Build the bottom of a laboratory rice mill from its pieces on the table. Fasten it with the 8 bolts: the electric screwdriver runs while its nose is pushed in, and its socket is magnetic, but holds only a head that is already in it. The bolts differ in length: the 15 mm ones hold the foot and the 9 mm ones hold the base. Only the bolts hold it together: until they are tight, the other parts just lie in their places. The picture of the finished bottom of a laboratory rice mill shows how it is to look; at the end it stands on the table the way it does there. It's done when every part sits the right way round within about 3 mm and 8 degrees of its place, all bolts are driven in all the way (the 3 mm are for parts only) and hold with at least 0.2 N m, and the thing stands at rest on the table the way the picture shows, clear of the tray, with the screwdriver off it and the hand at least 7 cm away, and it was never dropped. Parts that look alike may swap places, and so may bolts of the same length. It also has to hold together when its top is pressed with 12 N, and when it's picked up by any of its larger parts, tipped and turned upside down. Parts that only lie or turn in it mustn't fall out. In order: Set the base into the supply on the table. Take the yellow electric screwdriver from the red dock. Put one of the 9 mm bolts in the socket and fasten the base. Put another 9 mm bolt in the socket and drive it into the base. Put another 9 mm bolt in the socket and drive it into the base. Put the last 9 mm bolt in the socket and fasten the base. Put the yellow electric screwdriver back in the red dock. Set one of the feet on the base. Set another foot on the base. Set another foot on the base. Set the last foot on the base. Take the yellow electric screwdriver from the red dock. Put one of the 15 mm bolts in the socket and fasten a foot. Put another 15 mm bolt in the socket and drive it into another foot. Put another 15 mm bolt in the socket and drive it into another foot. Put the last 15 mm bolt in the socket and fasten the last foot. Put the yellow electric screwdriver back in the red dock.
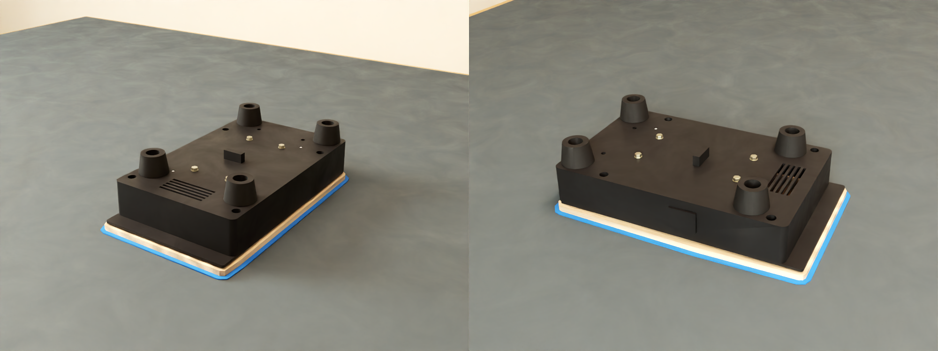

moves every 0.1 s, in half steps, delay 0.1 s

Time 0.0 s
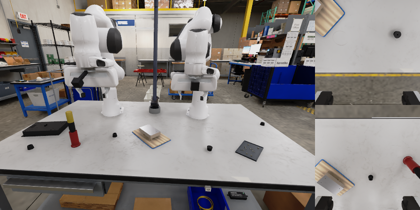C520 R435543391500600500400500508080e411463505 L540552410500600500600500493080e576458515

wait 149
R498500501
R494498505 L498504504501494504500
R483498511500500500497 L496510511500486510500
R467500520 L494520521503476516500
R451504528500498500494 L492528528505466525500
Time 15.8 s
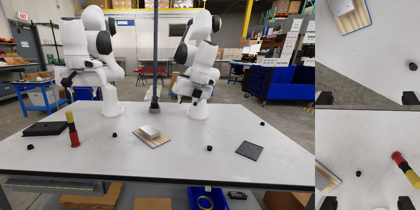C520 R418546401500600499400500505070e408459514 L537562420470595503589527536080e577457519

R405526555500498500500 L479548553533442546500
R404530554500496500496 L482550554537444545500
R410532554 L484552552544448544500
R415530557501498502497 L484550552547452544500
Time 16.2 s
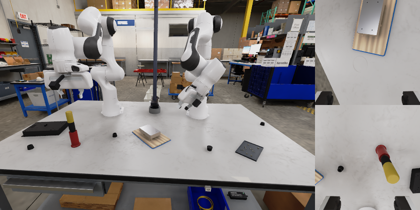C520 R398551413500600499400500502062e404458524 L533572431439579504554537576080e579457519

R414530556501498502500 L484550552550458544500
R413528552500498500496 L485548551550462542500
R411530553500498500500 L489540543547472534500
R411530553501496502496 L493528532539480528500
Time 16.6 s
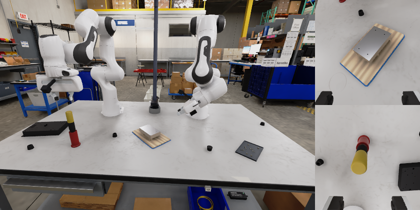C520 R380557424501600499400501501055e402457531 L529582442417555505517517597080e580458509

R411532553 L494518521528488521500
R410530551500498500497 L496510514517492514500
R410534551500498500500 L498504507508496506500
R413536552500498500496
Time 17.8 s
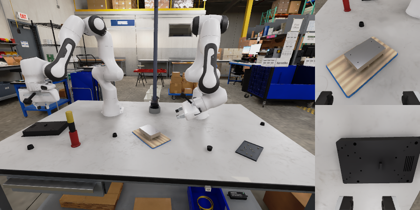C520 R325583457501600499400501494033e392459523 L528586446410542506507500600080e580460500

R442556533501498502500
R453546528498498501497
R471534519498498501507
R485524510
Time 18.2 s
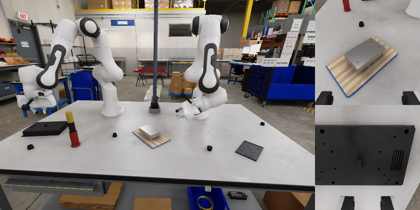C520 R314593464500600500400500491030e385463512 L528586446410542506507500600080e580460500

R494512502
hold
hold
hold
hold
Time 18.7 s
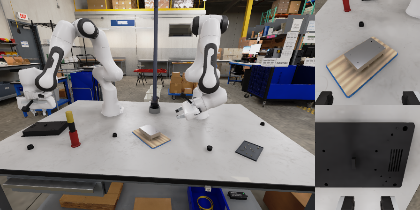C520 R313596464500600500400500491030e384464509 L528586446410542506507500600080e580460500

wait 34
R500500500500500500503
R502504499
R505512496500500500495
R513524494
R520536493500500500490
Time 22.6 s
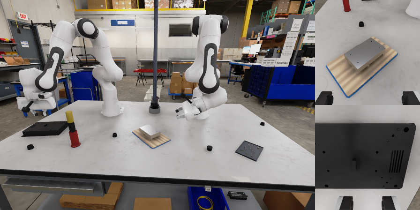C520 R313597464500600500400500491033e383465508 L528586446410542506507500600080e580460500

R525546492
R525550492
R517546496
R509540498
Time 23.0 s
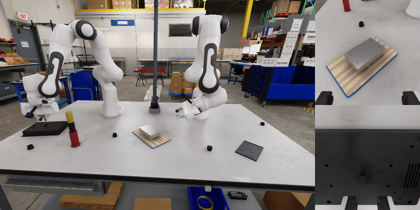C520 R318605462500600500400500491023e382468501 L528586446410542506507500600080e580460500

R503528497
R500518497500500500503
R499510498
R500506500
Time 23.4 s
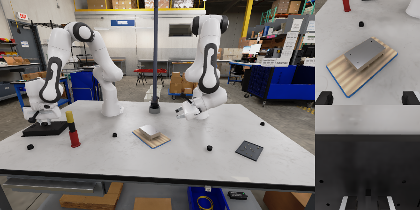C520 R319612462500600500400500491024e379471497 L528586446410542506507500600080e580460500

R500502500500500500496
hold
hold
hold
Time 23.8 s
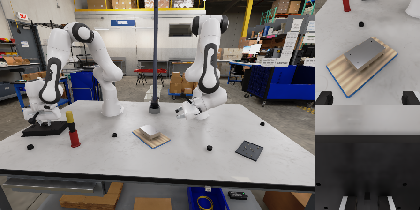C520 R319613462500600500400500492022e379471496 L528586446410542506507500600080e580460500

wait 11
R500500500500500500478
hold
hold
hold
hold
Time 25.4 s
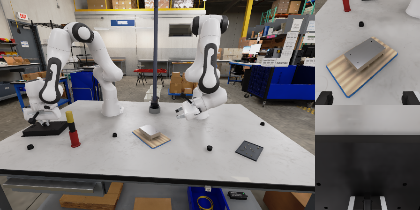C520 R319613462500600500400500491006e379471496 L528586446410542506507500600080e580460500

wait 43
R500494500
R500486500
R500468497500498500500
R502450493500496500500
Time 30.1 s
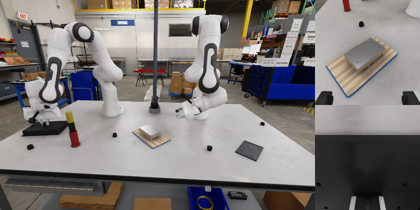C520 R319612462500600500400500492005e379471497 L528586446410542506507500600080e580460500

R503430487500490500500
R509420482500484500500
R517410473500478500500
R524404467500476500500
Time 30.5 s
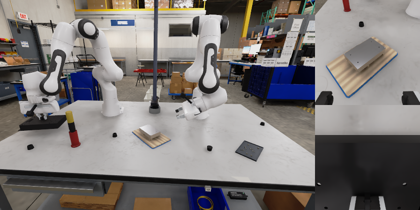C520 R320598459500600500401500484005e385464507 L528586446410542506507500600080e580460500

R533402465500474500500
R541406468500472500500
R554414468502470499500
R561422467502472499500
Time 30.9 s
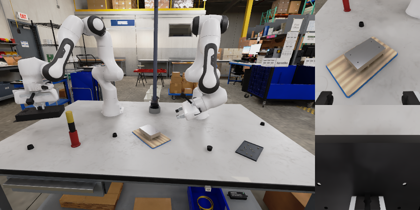C520 R327579452499600499406499466005e392459523 L528586446410542506507500600080e580460500

R571430467500472500500
R578434466500472500500
R584440469502470499500
R588444474500470497500
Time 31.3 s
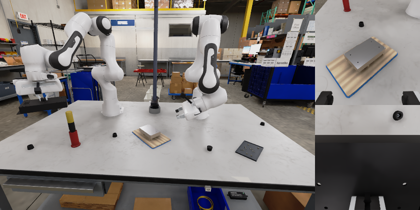C520 R341564446499600500415499447005e398457536 L528586446410542506507500600080e580460500

R592452476500472497500
R597458476500472500500
R603468474500470500500
R603470474499470498500
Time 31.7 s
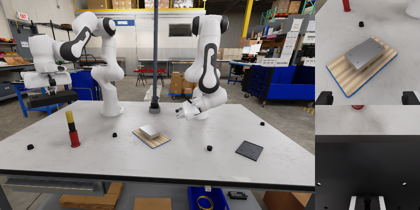C520 R360553441499600500428500431005e401458545 L528586446410542506507500600080e580460500

R603474474500472497500
R602472475502472499500
R603478480502472499500
R603484487500472497500
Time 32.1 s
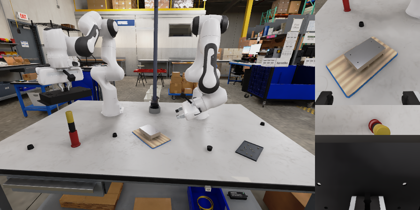C520 R382548435499600500444500417005e402458548 L528586446410542506507500600080e580460500

R605492488499472498500
R608498489500470500500
R610502489502470499500
R610504489500472497500
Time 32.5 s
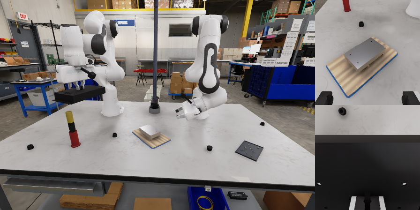C520 R404545433499600500463500407005e402458547 L528586446410542506507500600080e580460500

R610506492499472498500
R608508496500472500500
R605512498500472500500
R604516500500472497500
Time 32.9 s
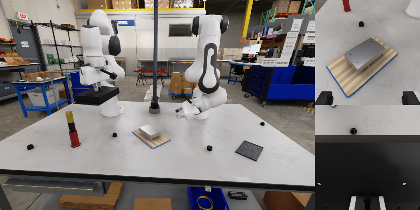C520 R427547431499600500483500401005e404457543 L528586446410542506507500600080e580460500

R602524501500470497500
R602528501499470498500
R600534505499472498500
R600540508500472500500
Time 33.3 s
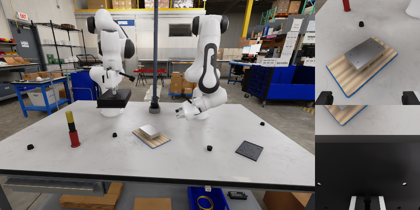C520 R448551431499600500504500400005e407457535 L528586446410542506507500600080e580460500

R597548510502472499500
R593556511500472497500
R584562516499472498500
R576566520499472498500
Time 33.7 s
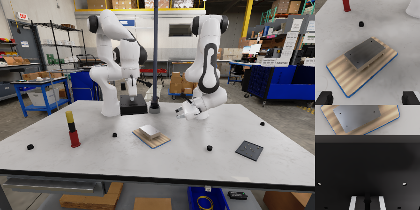C520 R469561433500600501525501403005e413458525 L528586446410542506507500600080e580460500

R563572523499472498500
R552580525500472500500
R541588528500472500500
R534592532502474499500
